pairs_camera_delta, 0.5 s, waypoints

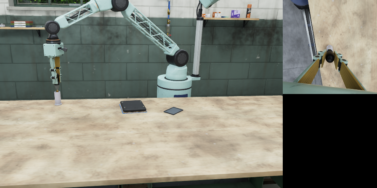R -567 -97 1666, -2 96 29, -15 29 -95, 32. Base. Camera 580, 2 -96 -29

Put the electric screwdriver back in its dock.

position x=-1 y=+29 z=+9 rotation rx=-0.1 ry=+0.0 rz=+0.2 grip=-12 | base forward=+0 left=+0 turn_left=+0.0
